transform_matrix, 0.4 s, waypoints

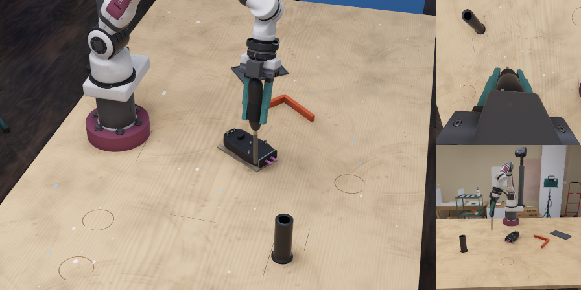R 409 -161 235, -2 -29 -96, -98 21 -4, 32. Camera 686 -1460 1160, -21 77 -60, 96 26 -1
matrix: -0.215 -0.976 -0.020 0.409 -0.932 0.212 -0.293 -0.161 0.291 -0.044 -0.956 0.235; gripper: 0.032

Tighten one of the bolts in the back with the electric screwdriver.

matrix: -0.441 -0.890 -0.113 0.373 -0.858 0.456 -0.236 -0.092 0.261 -0.007 -0.965 0.205; gripper: 0.000
